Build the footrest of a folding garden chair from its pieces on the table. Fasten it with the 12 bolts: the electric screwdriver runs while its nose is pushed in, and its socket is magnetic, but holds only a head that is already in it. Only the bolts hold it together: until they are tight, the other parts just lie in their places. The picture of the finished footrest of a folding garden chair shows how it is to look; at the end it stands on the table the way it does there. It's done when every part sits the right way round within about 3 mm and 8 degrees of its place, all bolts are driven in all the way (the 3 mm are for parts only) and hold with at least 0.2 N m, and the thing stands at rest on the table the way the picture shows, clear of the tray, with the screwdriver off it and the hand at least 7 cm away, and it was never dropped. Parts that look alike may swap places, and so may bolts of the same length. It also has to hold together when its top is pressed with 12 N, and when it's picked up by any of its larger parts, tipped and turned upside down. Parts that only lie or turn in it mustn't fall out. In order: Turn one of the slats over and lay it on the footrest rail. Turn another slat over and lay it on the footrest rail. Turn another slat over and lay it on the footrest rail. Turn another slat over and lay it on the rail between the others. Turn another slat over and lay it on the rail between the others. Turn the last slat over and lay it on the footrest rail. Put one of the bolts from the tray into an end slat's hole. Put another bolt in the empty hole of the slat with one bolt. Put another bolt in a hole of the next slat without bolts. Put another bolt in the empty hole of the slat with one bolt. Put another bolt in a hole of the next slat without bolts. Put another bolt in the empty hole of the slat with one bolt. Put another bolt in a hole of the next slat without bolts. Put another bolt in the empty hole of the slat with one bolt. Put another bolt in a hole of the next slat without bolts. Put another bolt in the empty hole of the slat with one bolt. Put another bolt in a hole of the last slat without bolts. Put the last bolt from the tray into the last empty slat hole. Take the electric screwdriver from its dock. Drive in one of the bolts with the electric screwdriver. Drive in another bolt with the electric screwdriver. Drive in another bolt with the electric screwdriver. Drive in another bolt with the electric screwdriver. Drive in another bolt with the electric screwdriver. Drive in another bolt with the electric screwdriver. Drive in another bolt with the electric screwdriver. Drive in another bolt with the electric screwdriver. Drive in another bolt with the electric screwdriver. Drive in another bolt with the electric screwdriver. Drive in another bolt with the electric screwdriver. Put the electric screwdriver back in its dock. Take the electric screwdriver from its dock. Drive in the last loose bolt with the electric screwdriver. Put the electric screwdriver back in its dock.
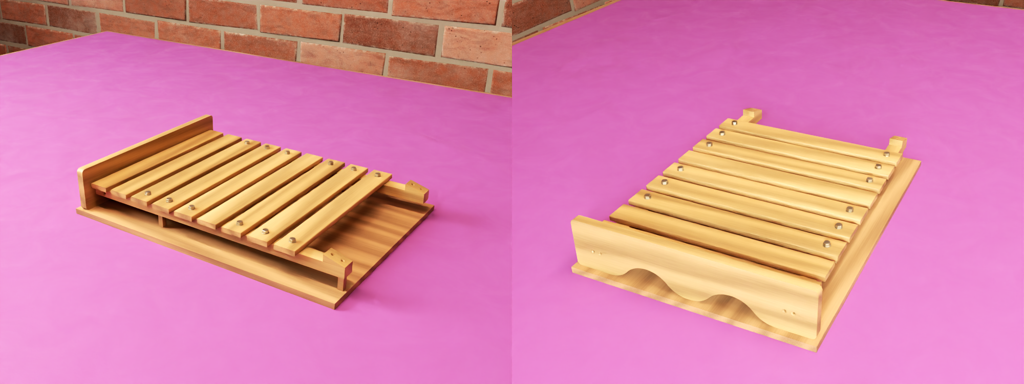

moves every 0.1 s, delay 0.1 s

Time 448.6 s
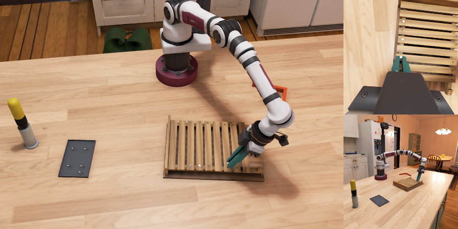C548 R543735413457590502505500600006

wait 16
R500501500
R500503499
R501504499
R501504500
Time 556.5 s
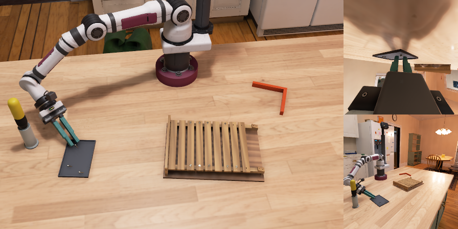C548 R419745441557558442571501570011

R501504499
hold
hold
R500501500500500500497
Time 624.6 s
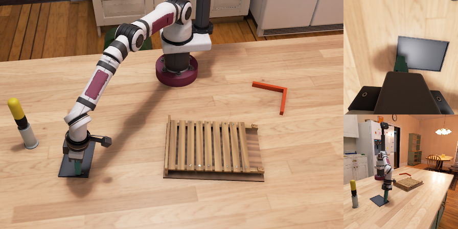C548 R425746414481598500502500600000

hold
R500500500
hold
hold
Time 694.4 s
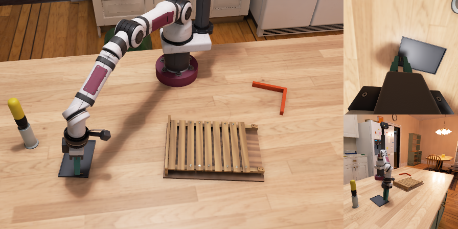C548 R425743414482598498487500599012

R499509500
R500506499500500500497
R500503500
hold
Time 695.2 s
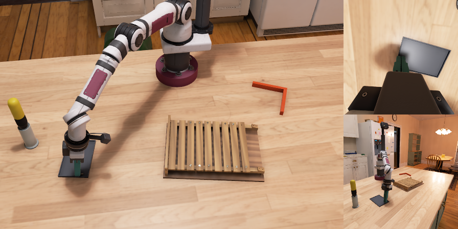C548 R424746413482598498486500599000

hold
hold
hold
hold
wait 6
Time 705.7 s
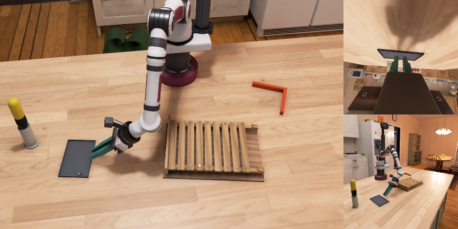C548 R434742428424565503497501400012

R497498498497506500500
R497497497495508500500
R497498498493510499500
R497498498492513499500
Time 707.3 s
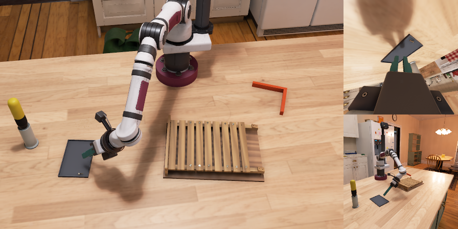C548 R431738425440576526427463443012

R498498497491516499500
R498498497491516499500
R499498497490516499500
R499499497490516499500
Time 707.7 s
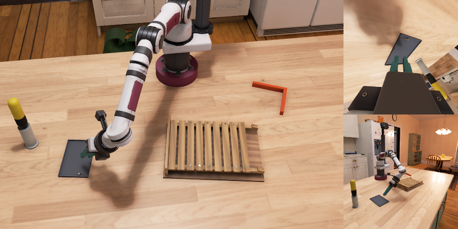C548 R430737424448580529416457468012

R498499497491515499500
R499499497491515499500
R499498497491516499500
R498498497491516499500
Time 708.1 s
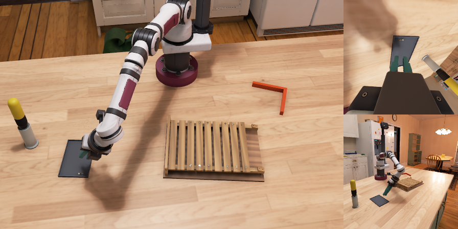C548 R430737423456585529411455495012

R498498496491516499500
R499499496490516499500
R499499496490516499500
R498498496491515499500
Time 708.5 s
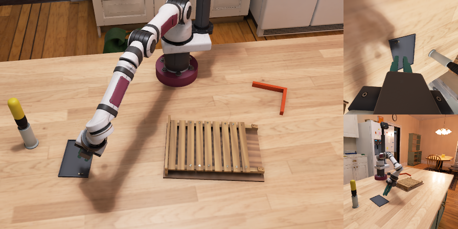C548 R429736421464590526412458524012

R498498496491515499500
R499497496491516499500
R499497496491516499500
R498498495491515499500
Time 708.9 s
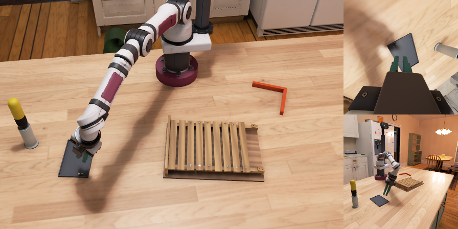C548 R429735419471593521421464549012

R498498495490515499500
R498498495490516499500
R498499495491516498500
R498499495491516499500
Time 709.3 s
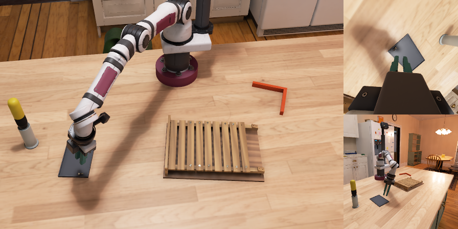C548 R428734417477596514435474571012

R498500495490516499500
R497500495490515499500
R497502495491515499500
R498503496491514499500
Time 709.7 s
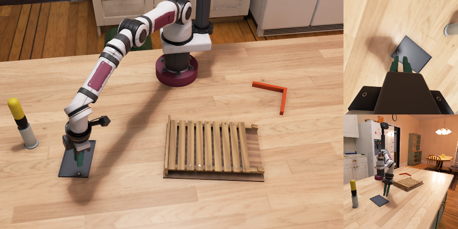C548 R427734415480598505454486588012

R498504497492513499500
R499504497494511499500
R499504497495508499500
R499505498496507499500
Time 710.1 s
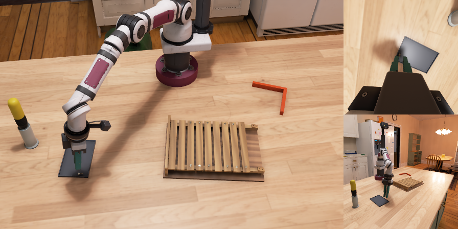C548 R426736414482598498471496596012

R499505499497505500500
R499505500
R500503500
hold
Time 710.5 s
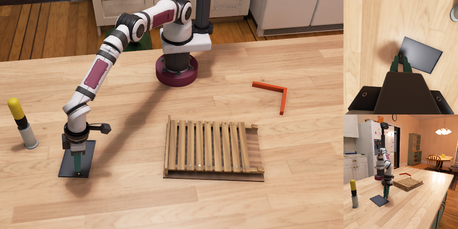C548 R426738413482598496477500597012

hold
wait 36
R499503499
R498507499
R497512499
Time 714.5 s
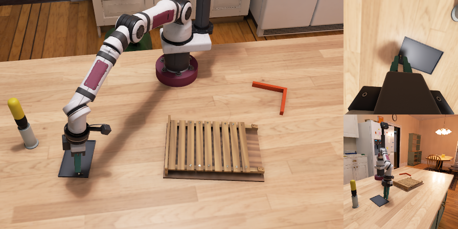C548 R426739413482598496476499597012

R496516499500501500500
R497515499
R499511499
R499507499
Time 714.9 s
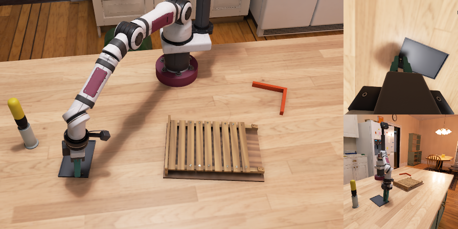C548 R424745413482598497477499597012

R500505500499500500497
hold
hold
R500502501501500500497
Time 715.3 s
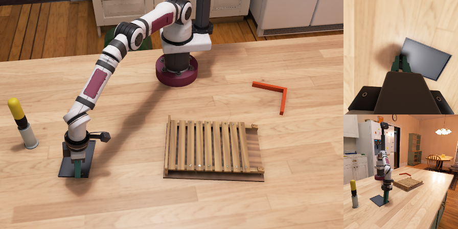C548 R424747412482598495477500597008

hold
hold
R500504501500500500497
R500500500
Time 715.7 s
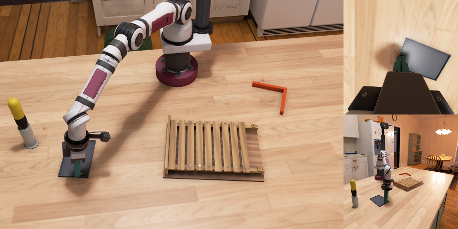C548 R424746412482598496477500597000

hold
hold
hold
hold
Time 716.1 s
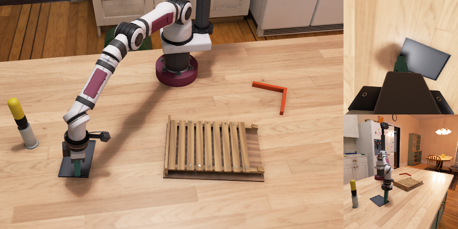C548 R424746412482598496477500597000

hold
hold
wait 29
R500500500
R500496500
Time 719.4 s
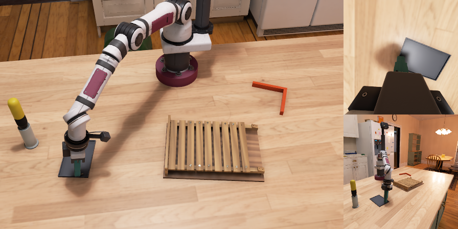C548 R424746412482598496477500597000

R500492500501499500500
R500490501503496500500
R500491502504492501514
R501492502506488501512
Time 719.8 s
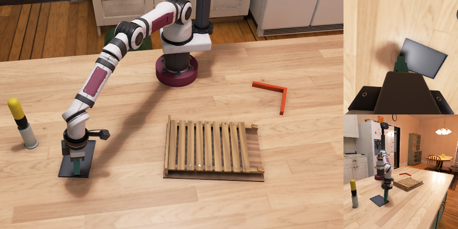C548 R424743413482598497475498597000

R502493502508486501500
R502494503509485501500
R501495504510485501500
R501496504510484501500
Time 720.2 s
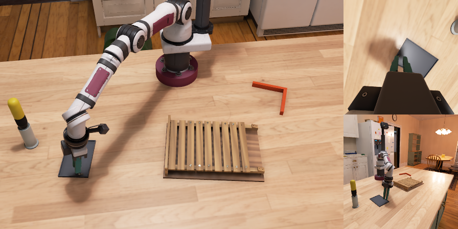C548 R425740414480598504456487589012

R502497505509484501500
R503498506509484501500
R504498506510484501500
R504499505510484501500
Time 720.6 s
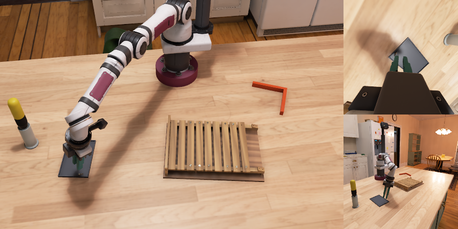C548 R426738416477596513436475573012

R504499505510484501500
R504499506510484501500
R503499505509484501500
R503499505509485501500
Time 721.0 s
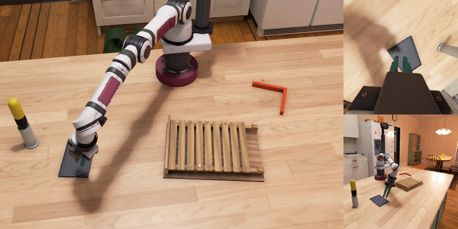C548 R427738418471594521421465550012

R503499505510485501500
R503499505510484502500
R503499505509484502500
R503499505509484501500
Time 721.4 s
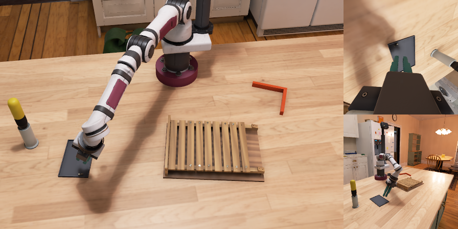C548 R428737420464590526413458524012

R503500505510484501500
R503499505510484501500
R503499504509484501500
R503499504509485501500
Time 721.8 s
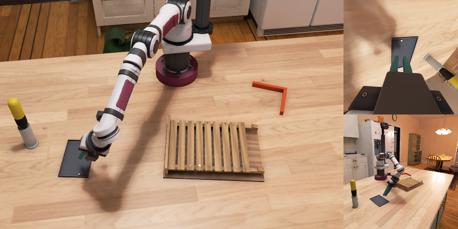C548 R430737422456585529411455496012

R503500504509485501500
R503500504510484501500
R504499504510484501500
R503498504509484501500
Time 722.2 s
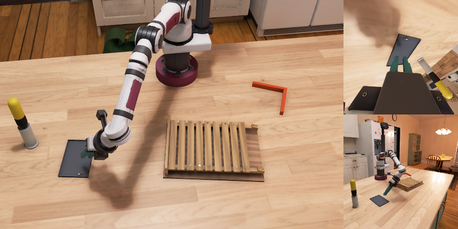C548 R431737424448580529416457468012

R503498503509484501500
R504499503510485501500
R503499503510485501500
R503500503509484501500
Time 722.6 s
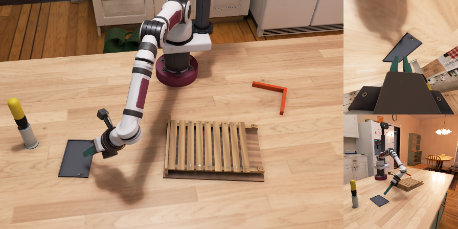C548 R432736425440576526427462443012

R503499504509484501500
R503499503510484501500
R503500503510484501500
R503500503509485501500
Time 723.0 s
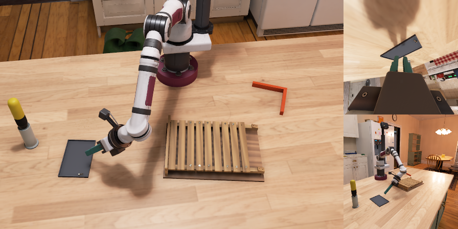C548 R434736426433571521444471422012

R503500503509485501500
R503500503510484500500
R503501503510484500500
R502502502509485501500
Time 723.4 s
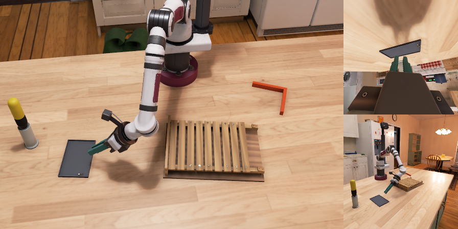C548 R435736428428568514466483408012

R501504502508486501500
R500505501507487501500
R499505500506489501500
R498506501505492500500
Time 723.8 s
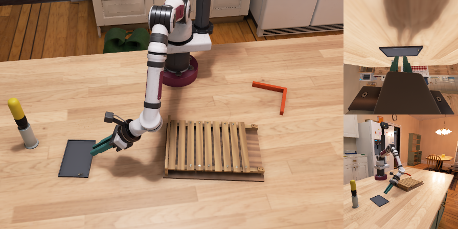C548 R436737428425566506487494401012

R498506501504494500500
R498506501502496500500
R498505501
R498503500
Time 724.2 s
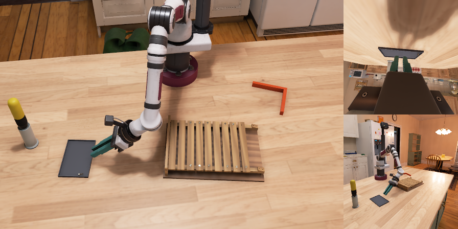C548 R435740429424565503497500400012

hold
hold
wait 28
R500499499500501500500
R499498498499503500500
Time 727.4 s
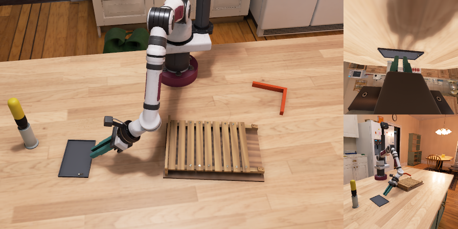C548 R434741429424565502497500400012

R497497498497506500500
R496497497495508499500
R497498498493511499500
R497498498492513499500
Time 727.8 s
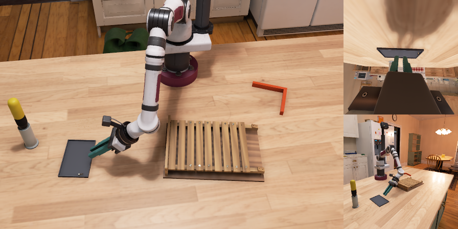C548 R433740428425566506489496401012

R497498497491515498500
R498498498491516498500
R498498498491516499500
R498498498491516499500
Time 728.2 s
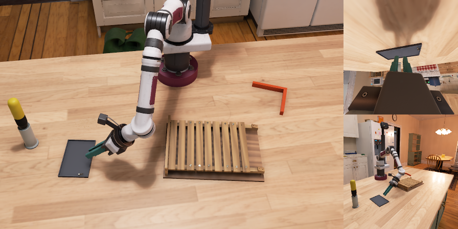C548 R432739427429569514467484407012

R499498498491516498500
R499498498491515498500
R498498497490515499500
R498498497490516499500
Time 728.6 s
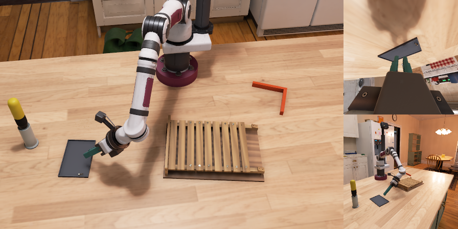C548 R432738426435573520445473421012

R499498497491516498500
R498498497491516498500
R498499497491516499500
R499499497491515499500
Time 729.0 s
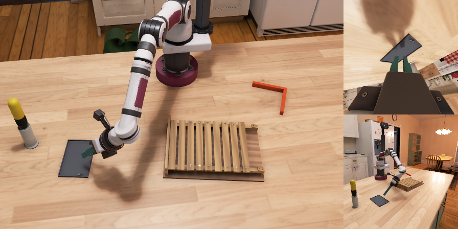C548 R431737425442577525427464441012

R499498496490515498500
R499498496490516498500
R499499497491516498500
R498499497491516498500
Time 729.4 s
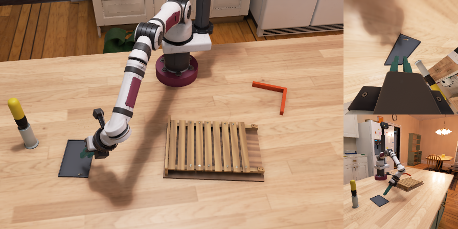C548 R430736423450582526415459466012

R498498496491516499500
R499499496491515499500
R499499496490515498500
R498498496490516498500
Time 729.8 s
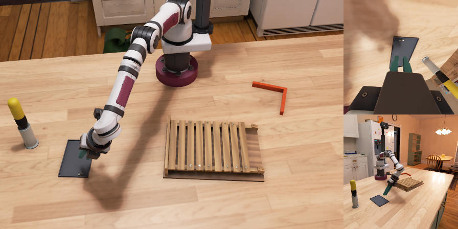C548 R430736422458587526409458493012

R498498496491516498500
R498498496491516499500
R499498496491516499500
R498498496491516498500
